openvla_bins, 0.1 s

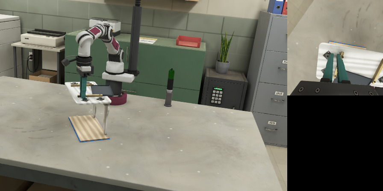R -267 -2 1380, -9 94 33, -47 -33 82, 10. Camera 669, 9 -94 -32

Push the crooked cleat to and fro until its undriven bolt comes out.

128 128 128 128 128 128 88
